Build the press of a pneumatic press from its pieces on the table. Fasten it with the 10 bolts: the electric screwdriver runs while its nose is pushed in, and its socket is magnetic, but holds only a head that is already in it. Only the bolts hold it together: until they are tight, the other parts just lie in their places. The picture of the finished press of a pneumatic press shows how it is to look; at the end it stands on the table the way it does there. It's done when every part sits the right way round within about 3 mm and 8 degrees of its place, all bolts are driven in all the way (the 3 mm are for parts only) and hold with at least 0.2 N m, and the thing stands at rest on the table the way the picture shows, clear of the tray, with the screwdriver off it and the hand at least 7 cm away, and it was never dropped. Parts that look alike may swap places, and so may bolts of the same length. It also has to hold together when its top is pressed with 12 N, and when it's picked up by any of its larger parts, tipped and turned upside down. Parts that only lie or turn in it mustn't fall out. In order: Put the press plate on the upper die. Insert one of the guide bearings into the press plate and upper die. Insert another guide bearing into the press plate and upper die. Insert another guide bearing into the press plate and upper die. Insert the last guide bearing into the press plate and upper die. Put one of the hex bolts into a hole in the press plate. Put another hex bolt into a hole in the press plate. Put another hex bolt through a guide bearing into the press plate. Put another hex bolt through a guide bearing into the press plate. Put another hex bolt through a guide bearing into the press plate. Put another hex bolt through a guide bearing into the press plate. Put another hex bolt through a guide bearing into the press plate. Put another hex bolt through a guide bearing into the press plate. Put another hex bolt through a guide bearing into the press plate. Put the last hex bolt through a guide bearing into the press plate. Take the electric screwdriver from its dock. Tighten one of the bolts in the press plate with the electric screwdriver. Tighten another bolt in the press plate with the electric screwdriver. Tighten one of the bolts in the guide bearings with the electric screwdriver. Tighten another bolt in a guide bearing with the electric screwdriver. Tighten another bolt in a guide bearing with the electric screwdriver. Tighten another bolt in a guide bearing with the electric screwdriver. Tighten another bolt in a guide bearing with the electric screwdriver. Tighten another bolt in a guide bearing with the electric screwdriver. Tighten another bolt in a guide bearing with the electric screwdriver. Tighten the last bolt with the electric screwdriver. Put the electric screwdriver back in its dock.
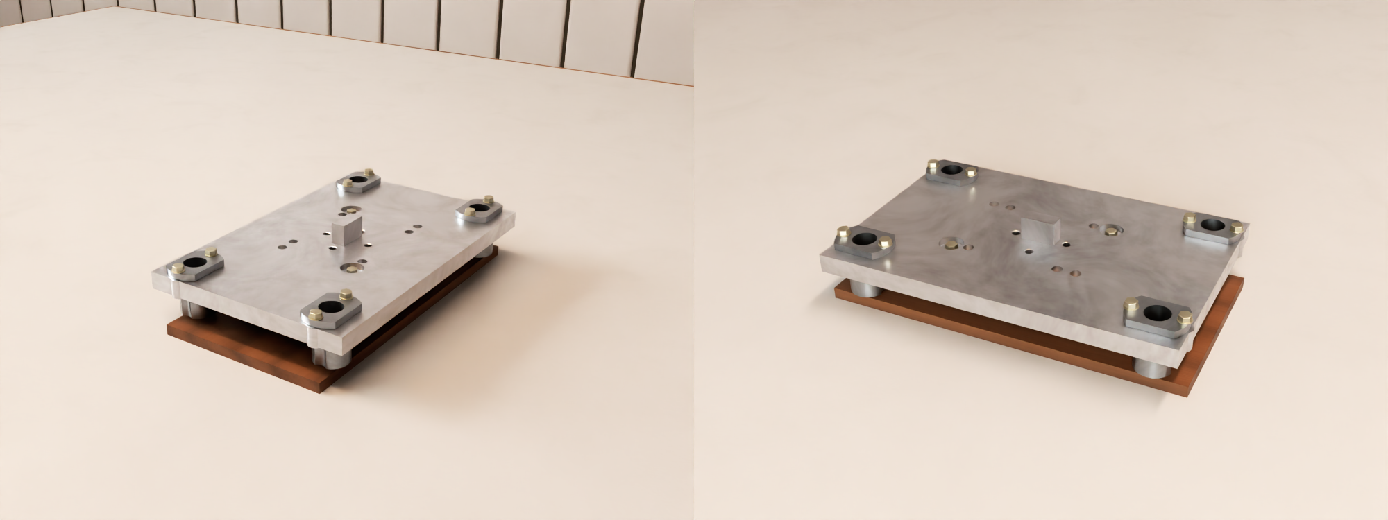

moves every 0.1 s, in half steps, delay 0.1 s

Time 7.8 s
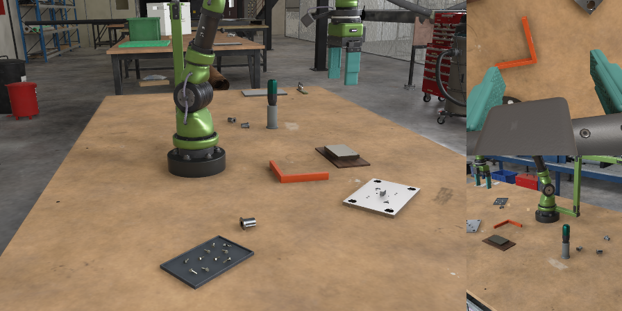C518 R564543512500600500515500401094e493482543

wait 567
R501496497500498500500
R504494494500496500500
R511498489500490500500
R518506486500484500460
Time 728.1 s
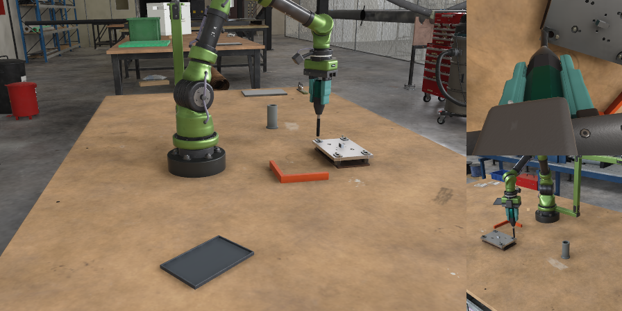C518 R566571589500600500563500422034e497485569

hold
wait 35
R500496500
R503492501
R509492501
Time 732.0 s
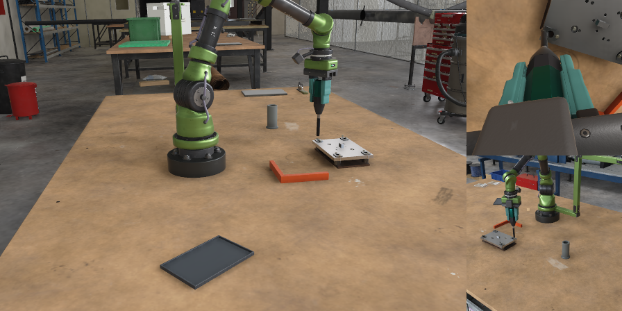C518 R566571589500600500563500422034e497484569

R515494500
R525494503
R536494505502500499500
R545496504
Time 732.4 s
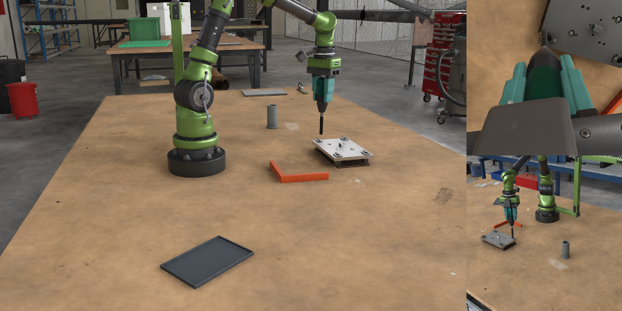C518 R570570590500600500563500422034e499486570

R549500504
R547502505502500499500
R539500506
R531498507501500497500
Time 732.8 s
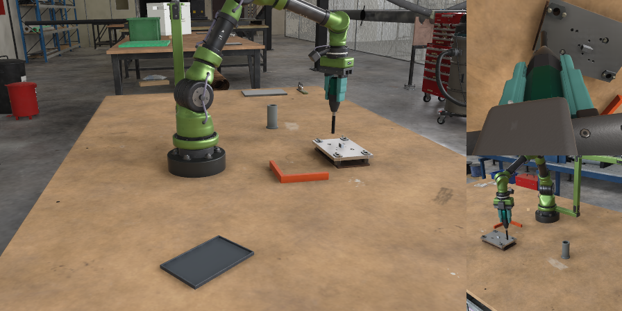C518 R579570591500600501563501422034e507490573

R524498506501500497500
R519500503504500499500
R513500501
R508502499
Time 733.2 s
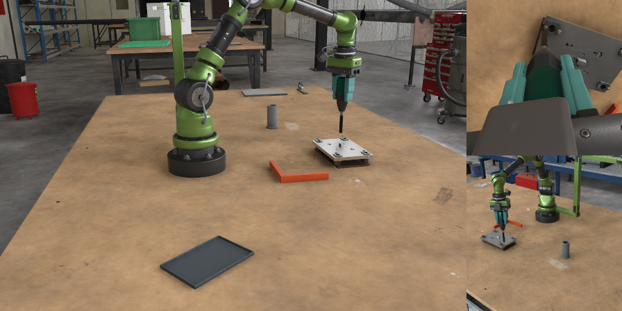C518 R585570592501600503563502422034e511493574

R504506500
R504508499
R502504499
R500502500
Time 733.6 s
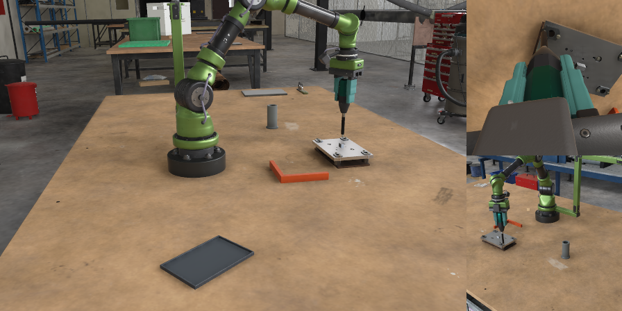C518 R587572592501600503563502422034e512494574

hold
R498502501
R500504500
R498508501
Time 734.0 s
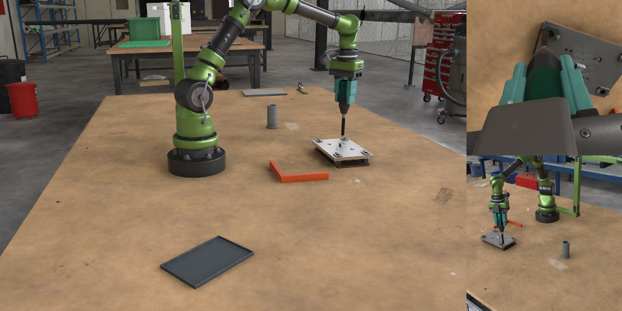C518 R587572592501600503563502422034e513494574

R498512501
R498514501
R498516501
R498516501
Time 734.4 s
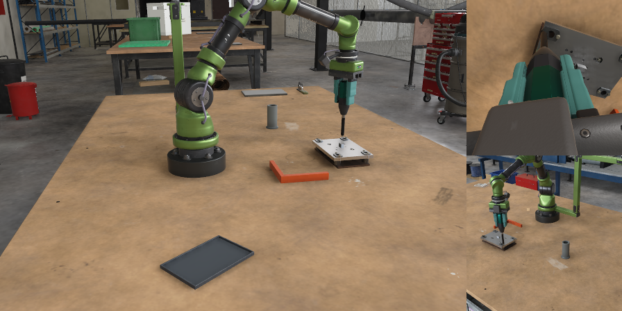C518 R587573592501600503563502422034e513494574

R498512501498500501500
R499510503
R499512503497500503500
R500510504497500503500
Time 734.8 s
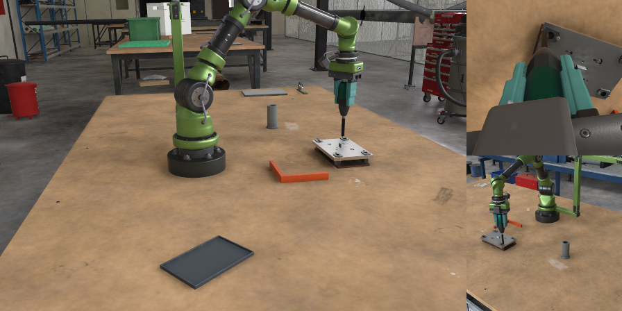C518 R587574592502600503563501422034e513494575

R499510503497500503500
R499510503
hold
R498508501
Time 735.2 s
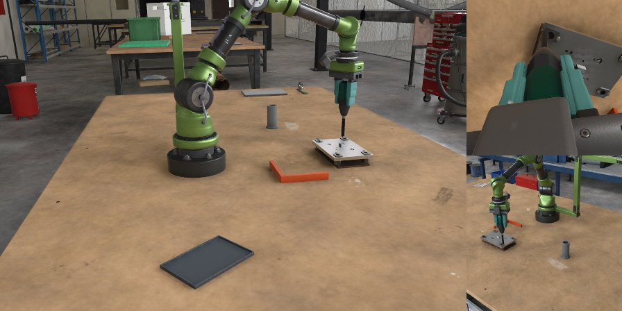C518 R587574593501600500563500422034e514495576

hold
hold
hold
hold
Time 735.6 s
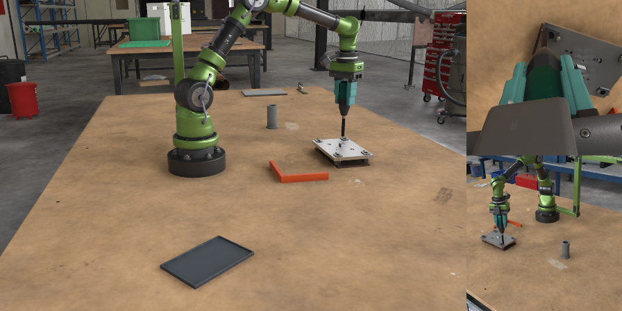C518 R587574593501600500563500422034e514495576

R498510501
hold
hold
R497510499
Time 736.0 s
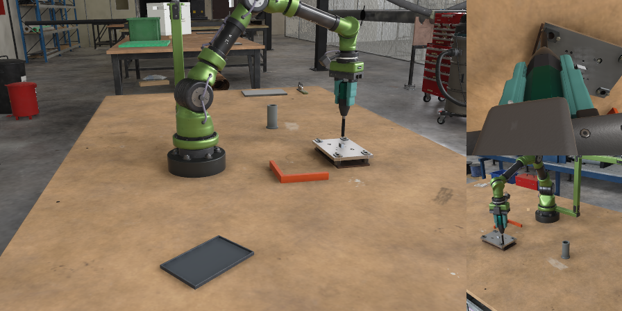C518 R587574593501600500563500422034e514495576

hold
hold
R498508501
hold
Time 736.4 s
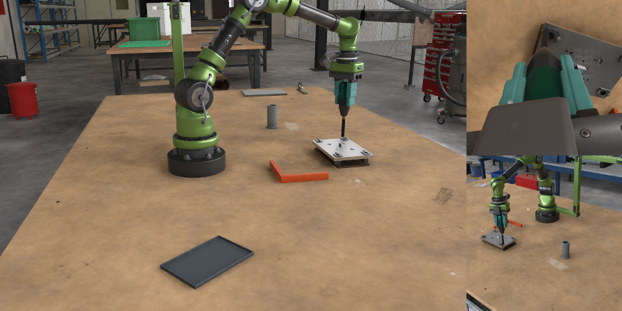C518 R587574593501600501563500422034e514495576

R498510501
hold
hold
hold
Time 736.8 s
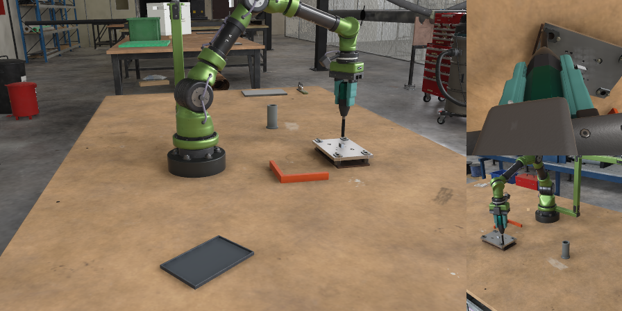C518 R587574593501600500563500422034e514495576

hold
R500510500
hold
R499508498500500500500
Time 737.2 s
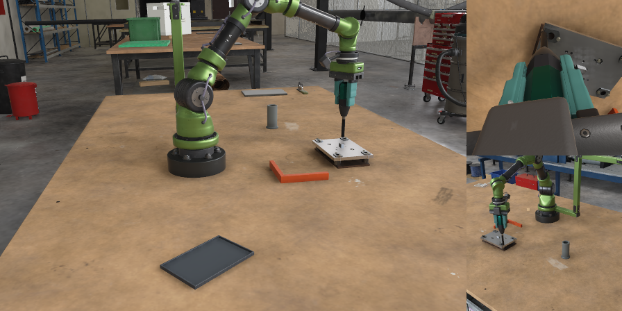C518 R587574593500600500563500422034e514495576

R497508499
R497510499
hold
hold
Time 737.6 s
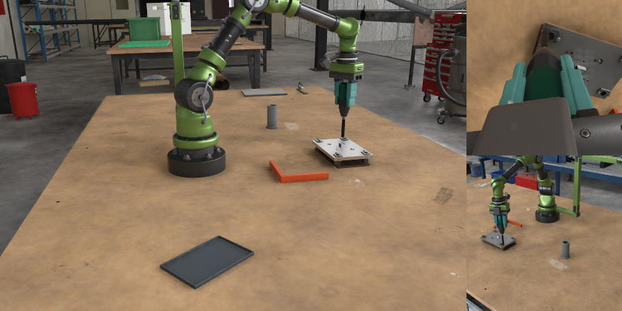C518 R587574593501600501563500422034e514495576

R497510499
hold
R498510501
hold
